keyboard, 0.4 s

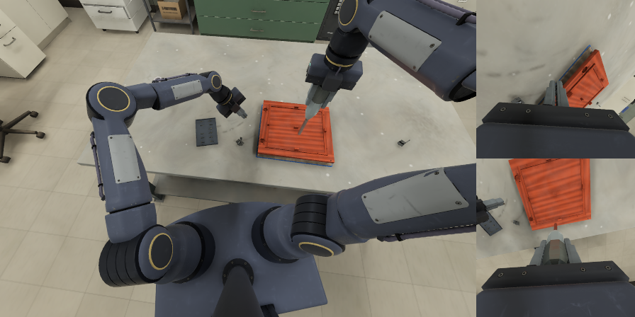R 222 384 377, -1 100 0, 97 1 -26, 34. L 24 621 533, 56 83 8, 71 -52 47, 2. Base. Camera 690, 0 89 45, 100 0 0

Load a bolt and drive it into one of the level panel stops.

R> x33 L> a1 r6 k11 q14 l14 x2
